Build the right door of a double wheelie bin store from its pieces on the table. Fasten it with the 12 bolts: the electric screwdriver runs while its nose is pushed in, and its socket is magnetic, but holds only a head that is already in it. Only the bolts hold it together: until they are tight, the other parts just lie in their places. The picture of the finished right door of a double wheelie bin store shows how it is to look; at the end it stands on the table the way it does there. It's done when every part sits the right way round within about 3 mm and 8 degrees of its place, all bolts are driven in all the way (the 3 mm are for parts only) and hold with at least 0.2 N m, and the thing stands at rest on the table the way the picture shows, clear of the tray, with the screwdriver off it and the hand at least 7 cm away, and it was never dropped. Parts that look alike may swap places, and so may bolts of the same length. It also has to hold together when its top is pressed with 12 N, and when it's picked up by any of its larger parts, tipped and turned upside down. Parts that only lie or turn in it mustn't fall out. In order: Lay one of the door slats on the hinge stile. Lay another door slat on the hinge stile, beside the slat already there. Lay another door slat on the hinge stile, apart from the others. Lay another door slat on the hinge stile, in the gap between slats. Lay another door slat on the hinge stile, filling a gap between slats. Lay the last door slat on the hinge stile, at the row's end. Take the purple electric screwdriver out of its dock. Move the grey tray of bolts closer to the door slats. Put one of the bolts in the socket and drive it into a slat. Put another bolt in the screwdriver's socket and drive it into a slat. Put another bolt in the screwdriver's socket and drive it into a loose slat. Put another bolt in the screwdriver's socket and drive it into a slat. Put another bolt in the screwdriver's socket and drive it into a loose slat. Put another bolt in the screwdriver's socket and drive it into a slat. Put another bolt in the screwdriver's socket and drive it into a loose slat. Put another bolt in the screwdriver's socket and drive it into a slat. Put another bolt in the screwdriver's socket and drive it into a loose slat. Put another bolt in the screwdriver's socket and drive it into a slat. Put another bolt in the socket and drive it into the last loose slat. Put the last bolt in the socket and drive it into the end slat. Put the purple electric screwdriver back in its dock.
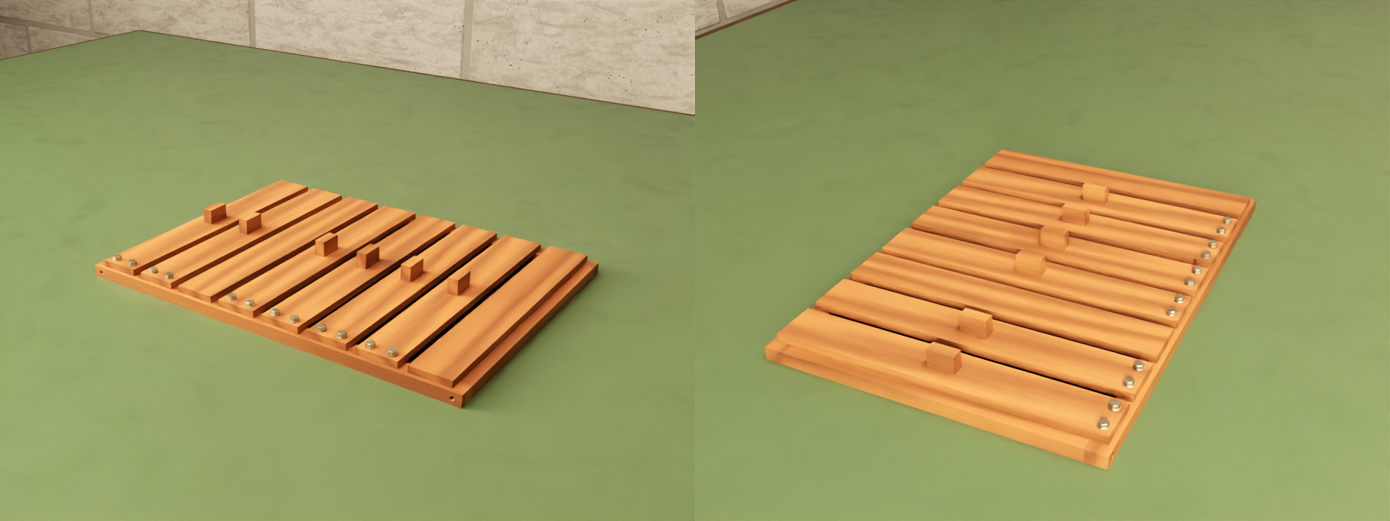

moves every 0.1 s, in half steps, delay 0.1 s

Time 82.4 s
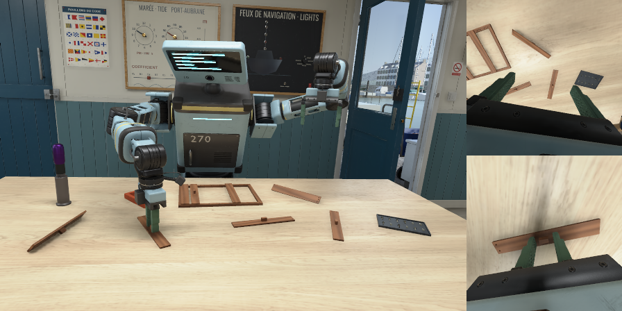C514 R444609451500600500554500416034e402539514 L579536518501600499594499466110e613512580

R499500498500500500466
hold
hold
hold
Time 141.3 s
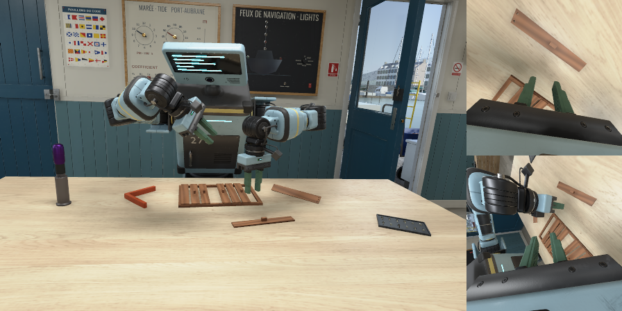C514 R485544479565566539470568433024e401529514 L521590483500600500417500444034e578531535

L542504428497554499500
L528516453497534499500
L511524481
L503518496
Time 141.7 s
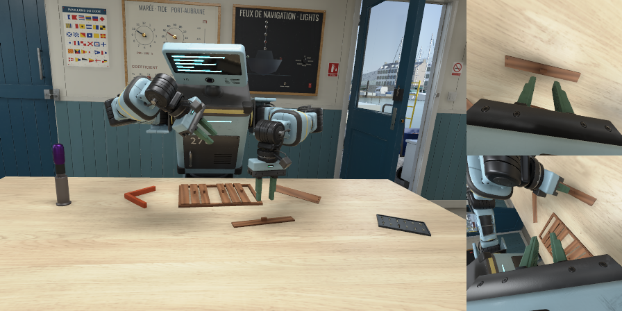C514 R486544479565566539470568433024e401530514 L529592471499600500404499471034e575533533

L500508500500500500500
hold
hold
hold
hold
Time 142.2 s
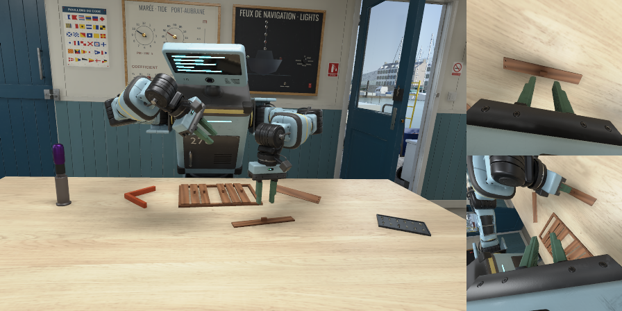C514 R486544479565566539470568433024e401530514 L529594471499600500404499471034e575534533

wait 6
L500512500
L500526500
L499544503
L499556503499500498500e499522498
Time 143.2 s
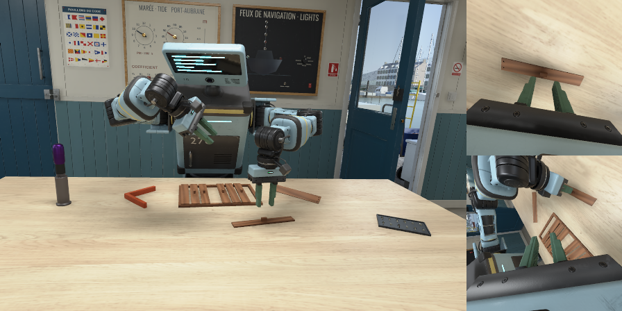C514 R486544479565566539470568433024e401530514 L529599471499600500404499471034e574537532

L499552503
L498536501
L500524500
L502518499
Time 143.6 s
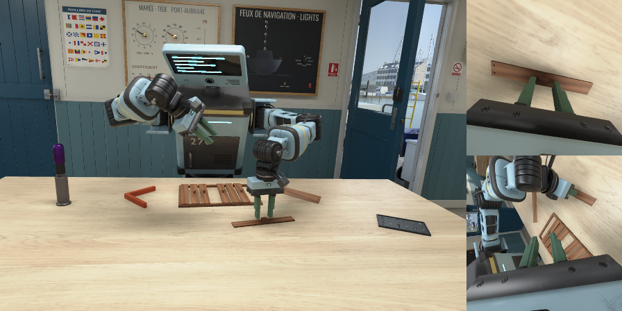C514 R486544479565566539470568433024e401530514 L528608471500600500404500471034e574541532

L502510499
hold
hold
L500500500500500500466
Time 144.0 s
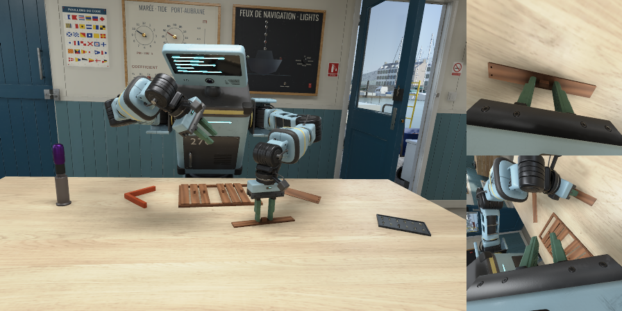C514 R486544479565566539470568433024e401530514 L529609471500600499404500471034e574541532

hold
hold
hold
hold
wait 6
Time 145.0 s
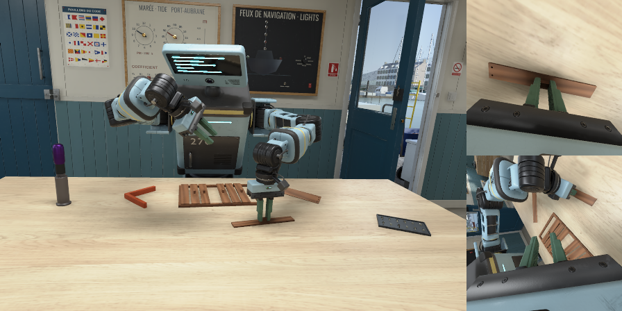C514 R486544479565566539470568433024e401530514 L529609471500600499404500471017e574541532

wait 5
L500494500
L500480500
L496464506
L487450515500494500500
L475448530500482500500e509466504
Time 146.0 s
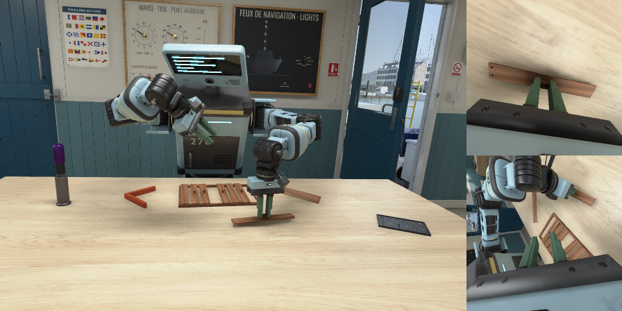C514 R486544479565566539470568433024e401530514 L528605472500600499404500471017e575539532

Re500494500 L457462553500462500500
L444480571502446499500
L439488575503440501500
L436496579503438501500
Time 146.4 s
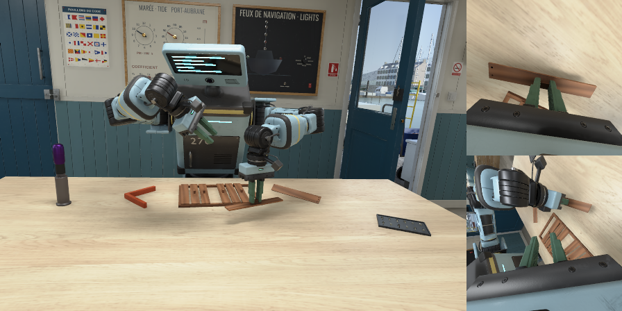C514 R486544479565566538470568433024e401529514 L518596484500600499418500443017e576533534

L438494578500438500500
L437494580500438500500e486486494
L436494581500438500500
L436494581502440499500
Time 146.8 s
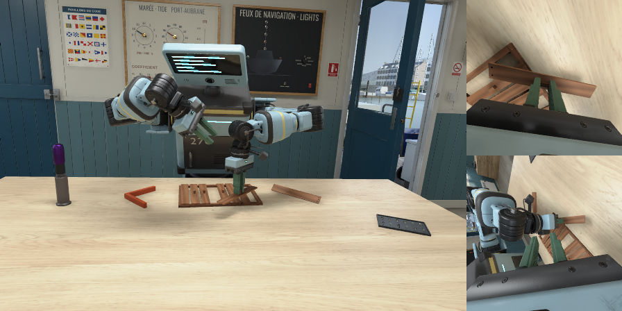C514 R486545479565566539470568433024e401531514 L505596502500600499451499413017e573530532

L436490581503440501500
L437492580503438501500e460482487
L436492579500438500500
L445498568500446500500
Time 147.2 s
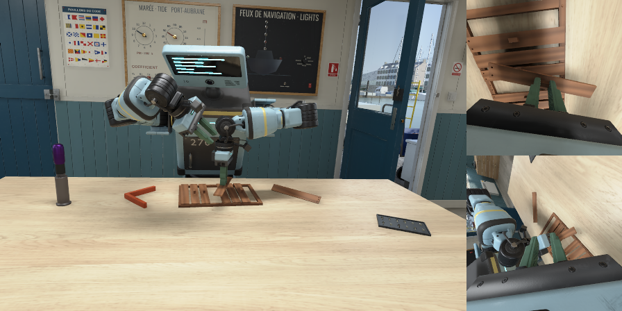C514 R486544479565566539470568433024e401530514 L491593519501600500494500400017e564526529

L464516545500466500500
L484524517501486502500
L496516504
hold
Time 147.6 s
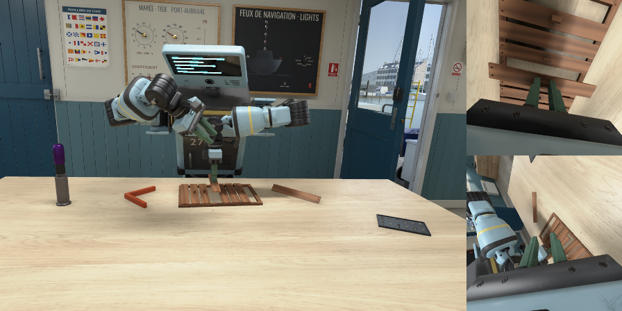C514 R485544479565566539470568433024e401530514 L484596527500600499515499401017e560528528

hold
L500500500
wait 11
L500502500
L500512500
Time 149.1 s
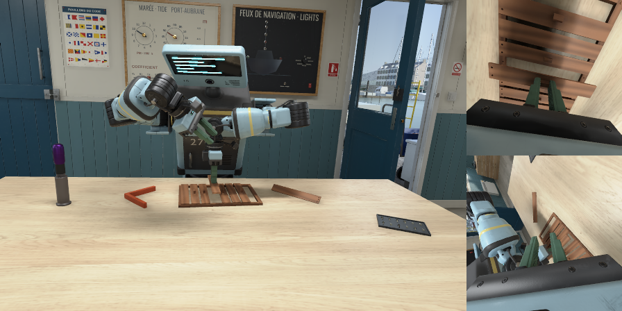C514 R486544479565566539470568433024e401530514 L484597527500600500515500401017e560528528

L499526503501500497500
L499534503
L501536502
L500530500
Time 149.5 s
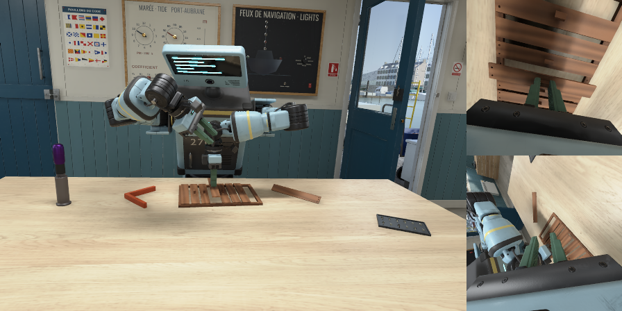C514 R485544479565566539470568433024e401530514 L484602527501600500515500401017e559532527

L500520500e495504498
Re500494500
hold
hold
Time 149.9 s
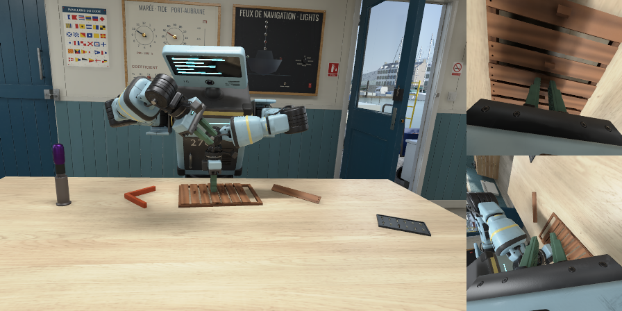C514 R486544479565566539470568433024e401529514 L484605527501600500516500401017e558531527

L501504502
hold
hold
hold
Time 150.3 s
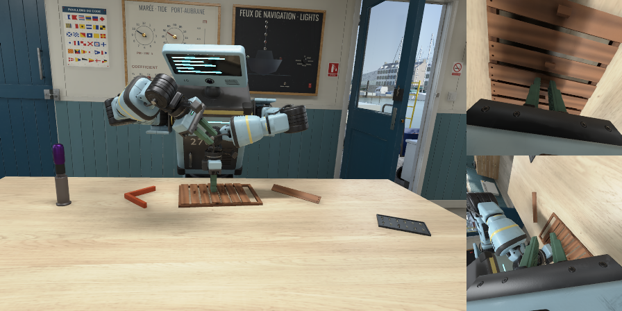C514 R486544479565566539470568433024e401529514 L484606527501600500515500401017e558532527

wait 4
L501504497502500499500
L501506497
hold
hold
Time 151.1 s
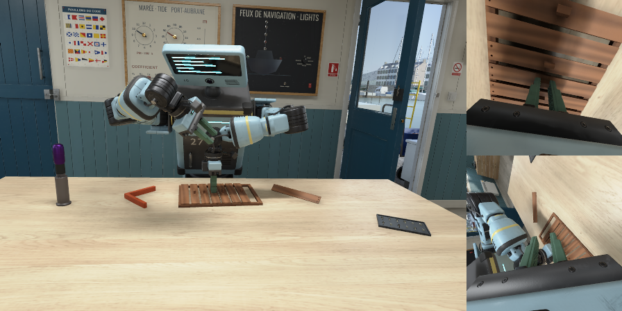C514 R486544479565566539470568433024e401529514 L484607527501600501516501401017e558532527

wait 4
L500502500500500500515
hold
hold
hold
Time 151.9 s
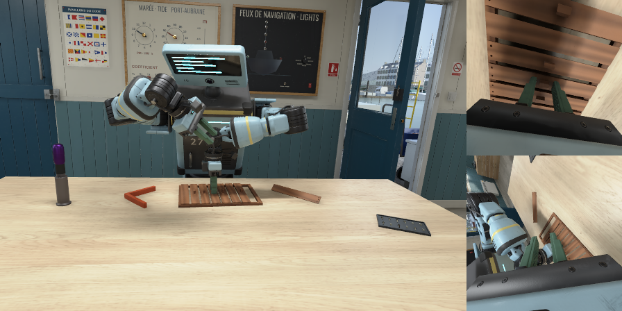C514 R486544479565566539470568433024e401529514 L484607527501600501516501401032e558533527

L500494500
L498474501
L499452503
L499444503
L500448500
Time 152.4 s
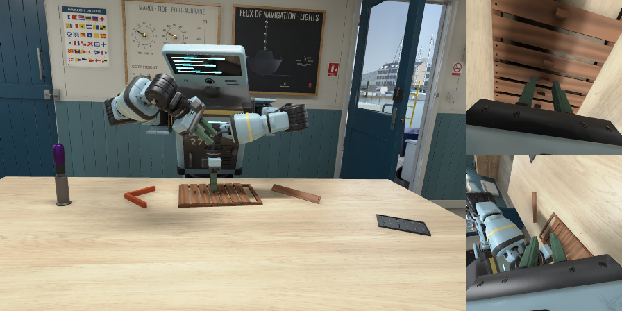C514 R486544479565566539470568433024e401529514 L484600527501600501516501401032e559528528

L500470500
hold
hold
hold
hold
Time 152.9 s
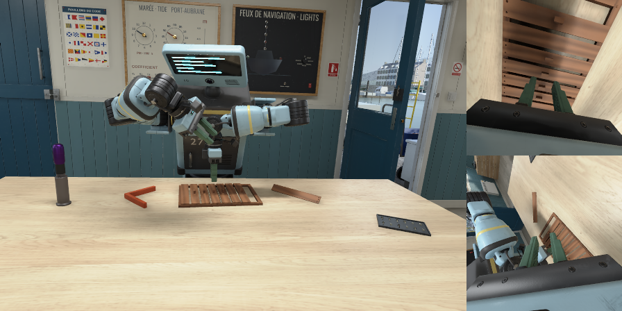C514 R486544479565566539470568433024e401529514 L484595528501600501516501401032e559526528

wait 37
L502500499500500500482
L519498493496504502500
L539498485494510505500
L565498479488516508500
L585500473486522512500
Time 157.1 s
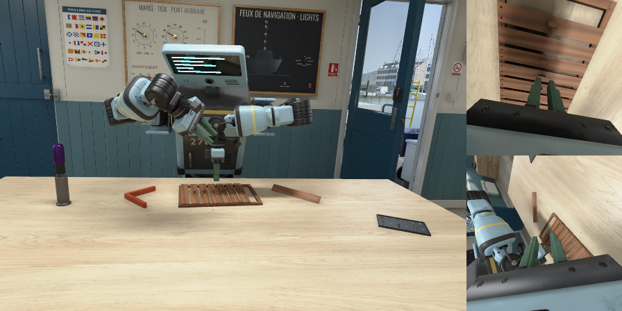C514 R485544479565566539470568433024e401529514 L488594526500600498512498401014e564526529

L597498474482524513500e616504558
L597496480481524512500
L597494485480522510500
L599498493479522508500
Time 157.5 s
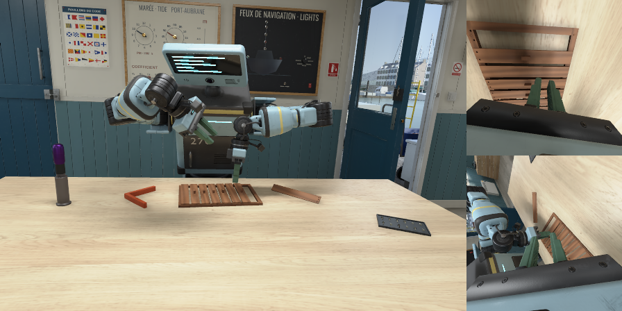C514 R486544479565566539470568433024e401529514 L507594521489599487496486401014e588528541

L598498496479522508500
L597500498479522508500
L599498502479522508500
L602496507479522506500
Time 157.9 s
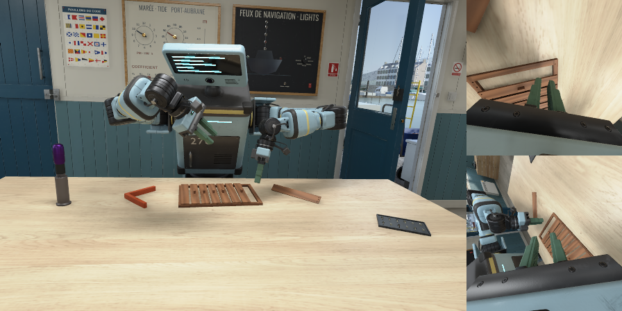C514 R486544479565566539470568433024e401529514 L529593519480595475481471406014e610533564

L602494512476522505500
L601496514476522505500
L599498520478522504500
L597498523475520504500
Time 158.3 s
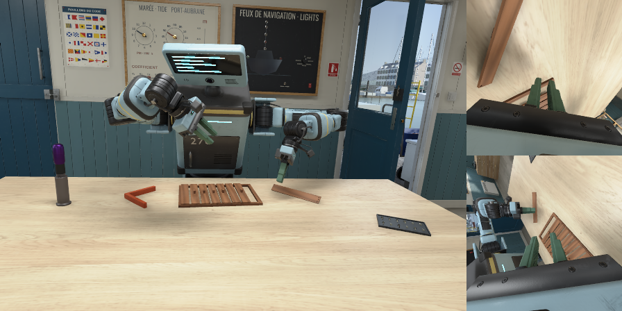C514 R486544479565566539470568433024e401529514 L550593522471588463469455417014e622538595

L593498530475520504500e494524635
L590498533475520504500
L589500536474520502500e475526615
Re501494502 L586502538473518500500
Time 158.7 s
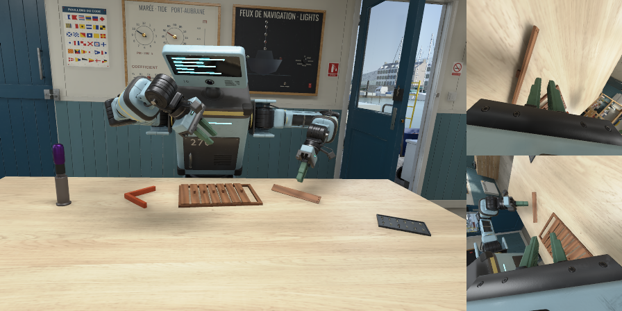C514 R486545479565566539470568433024e401530514 L571592528462580453459440431014e621543624

L558514527482512500500e479518560
Re501494502 L528528511
L506526504e498512501
L502508499
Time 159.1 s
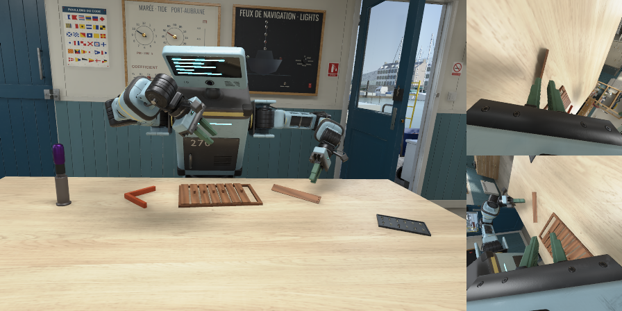C514 R486544479565566539470568433024e401529514 L584596533457573447454431444014e617545638

hold
hold
hold
hold
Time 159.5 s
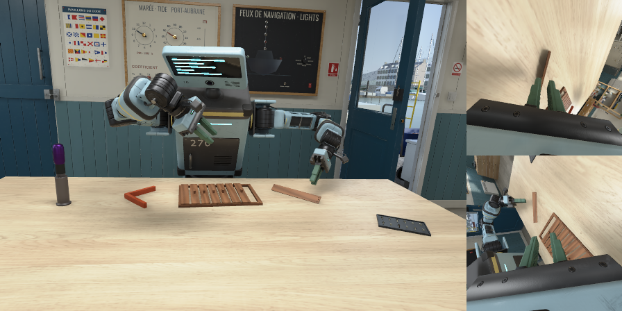C514 R486544479565566539470568433024e401530514 L584596533457573447454432444014e617546638

hold
hold
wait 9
L496504497
L489514492
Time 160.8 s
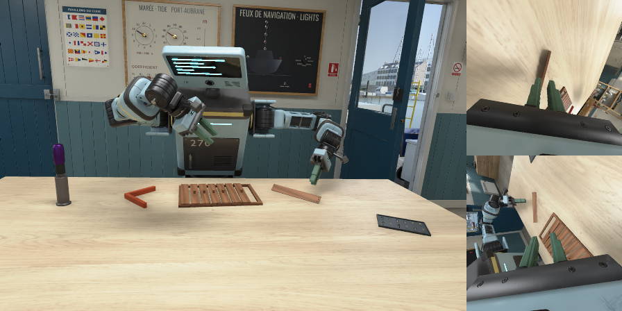C514 R486544479565566539470568433024e401530514 L584597533457573447454432444014e617546638

L481526485
L474536475
L473538473
L479530477
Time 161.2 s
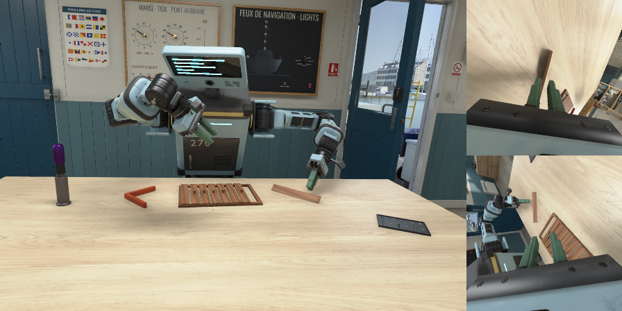C514 R486544479565566539470568433024e401530514 L578604529457573447453432444014e620545630

L487522484
L491514491
L495510494
L498506496500502500500
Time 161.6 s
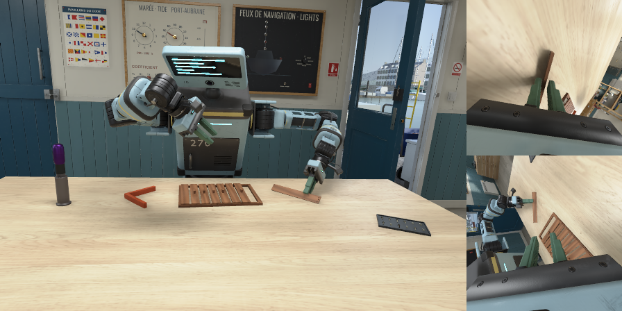C514 R486544479565566539470568433024e401530514 L576607526457573447453432444014e621544626

L499502498
hold
hold
L500500500500500500486
hold
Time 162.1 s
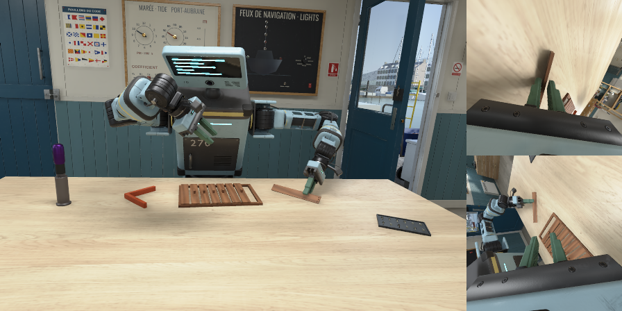C514 R486544479565566539470568433024e401530514 L576607526457573447453432444011e621544625

hold
hold
hold
hold
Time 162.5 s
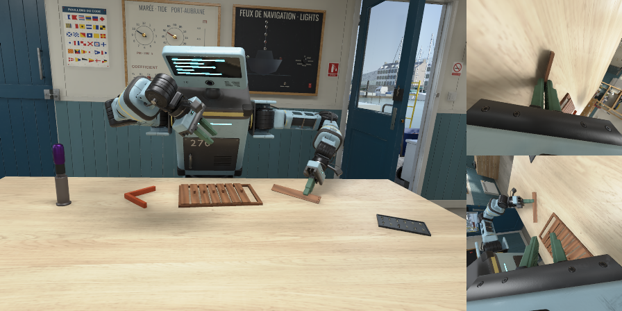C514 R486544479565566539470568433024e401530514 L576607526457573447453432444004e621544625

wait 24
R500500500498500501510 L500498500
R501506502487500504500 L500486500
R502512504471502510500 L500470500
R504518507454502516500 L500452500
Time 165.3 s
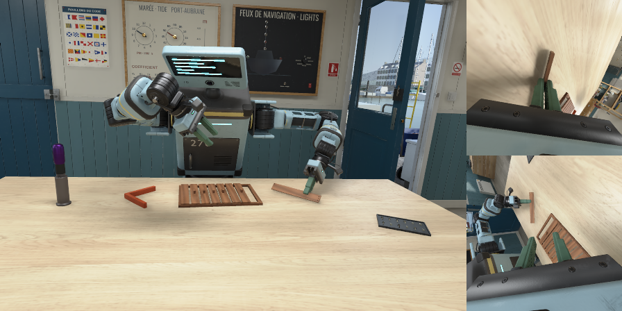C514 R486546480563570534469563429034e401530514 L576606526457573447453432444004e621544626

R504520509442502522500 L497440499
R503522510437502527500e470452517 L492434497e499506507
R502518508436500529500 L485434492501500502500
R502518508438500533500 L470438486506496508500
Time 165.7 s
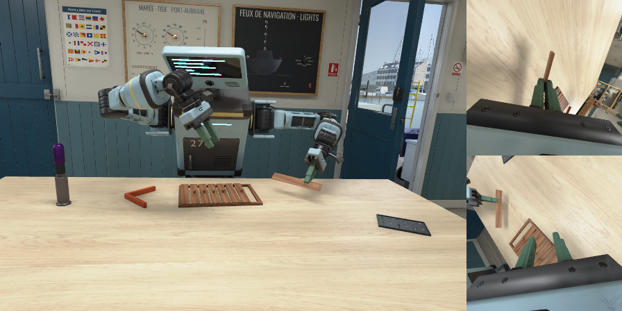C514 R486550481550587500460522411034e394523517 L575593525457573447453432444004e620545628

R502516508442500536500 L453444479513492518500
R502518508445500538500 L437460471525486532500
R500516509447500542500 L425472466535482543500
R499512507456500538500e544450512 L419486462541482547500
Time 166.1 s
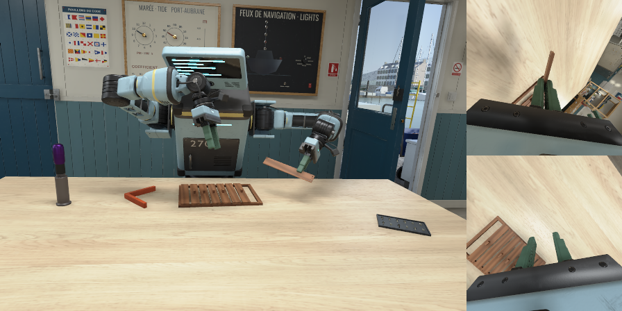C514 R487554483525589461462472412034e396512520 L564582520448572453470434431004e622543619

R498508505468500530500 L416492457543482546500
R499504503481500516500 L413494456548482543500
L411494457549482540500e487486397
L414492458550484538500
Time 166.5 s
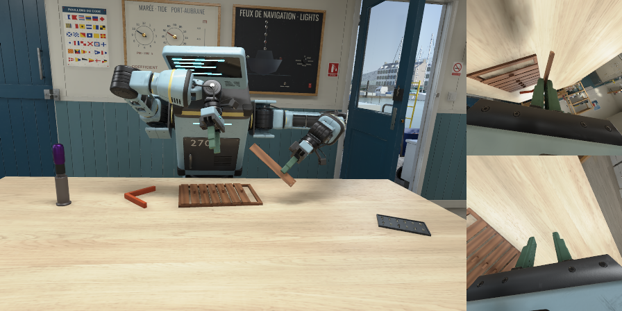C514 R487555484510582443469448420034e404504522 L546580512431565469500457410004e622541598

R498500501500500500500 L415492460554486536500
L416494462556488532500e467498402
R500498500 L415490460555488530500
L418490461556490528500
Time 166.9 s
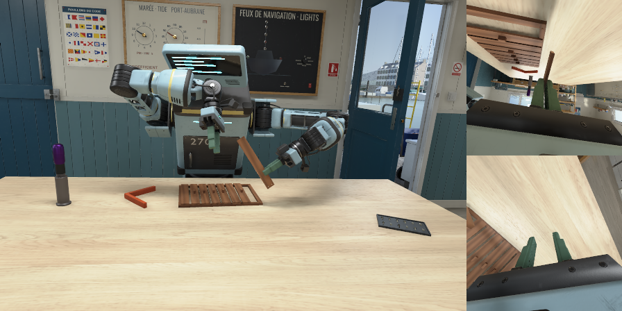C514 R487555484510582443469448420034e404503522 L527578503418555486516498401004e617539576

L417490463560492526500e452530412
L419488462561494523500e445544418
L420486464562496521500e437554424
L419484462563498518500e427556425
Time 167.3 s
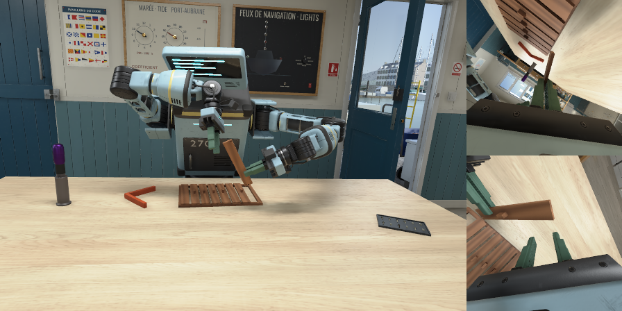C514 R486555484510582443469448420034e404505522 L509576495409542503517544412004e606545557

L421492463561500514500e420560430
L433492469553502512500e425550444
L447490475540502509500e437534460
L471494487522500504500
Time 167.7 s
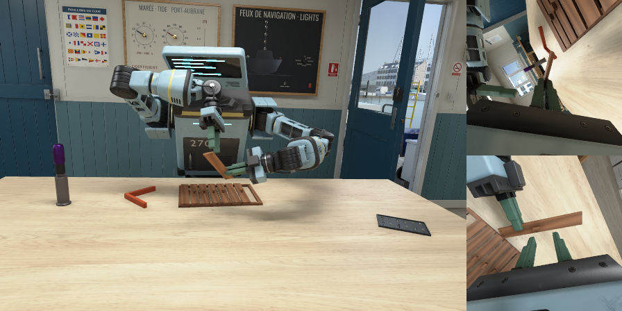C514 R486555484510582443469448420034e404504522 L494573487406528519511578438004e590556543

L489500496
hold
L500500500500500500500
hold
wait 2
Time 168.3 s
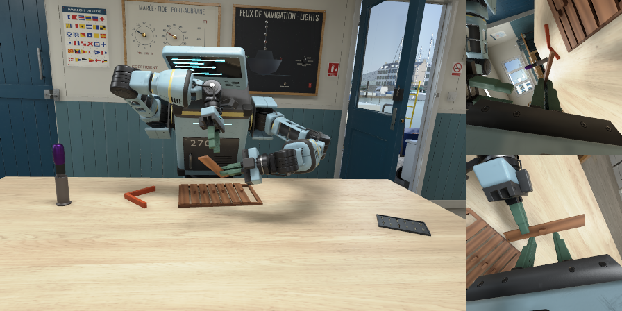C514 R486555484510582443469448420034e404504522 L491573486405525520510582443004e585558540

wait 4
R501506497
R503514492
R502524486
R502532481
R502534481
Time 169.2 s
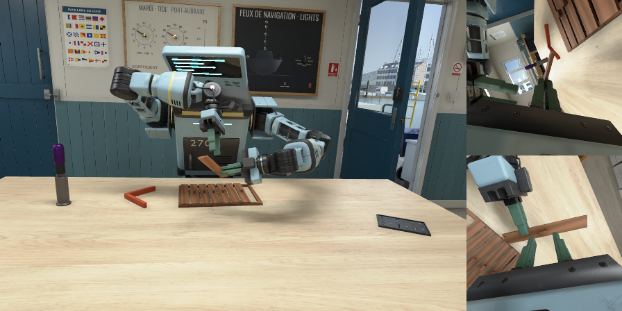C514 R487558483510582443469448420034e405506521 L491573486405526520510582443004e585558540

R503530483
R502522486
R501518488
R502512490
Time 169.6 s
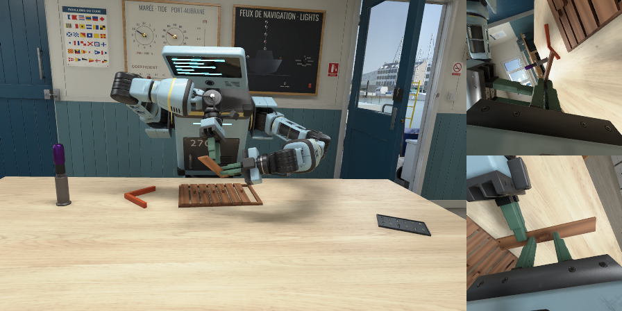C514 R487564479510582443469449420034e406510519 L491573486405526520510582443004e585558540

R501510493
R500506496
hold
hold
